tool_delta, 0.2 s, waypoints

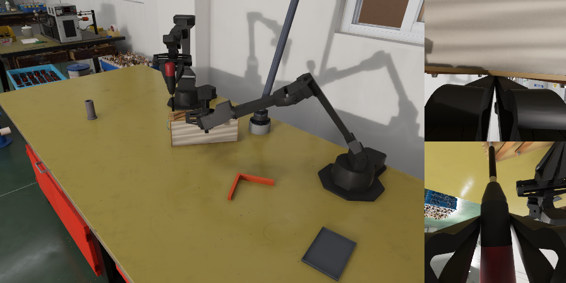R -156 388 1130, -3 63 -77, 100 -1 -5, 36. L -27 529 1126, -6 31 95, -100 1 -7, 0. Camera 664, 0 50 86, 100 -1 0

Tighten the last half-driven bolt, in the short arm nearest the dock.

R502500501500500500490
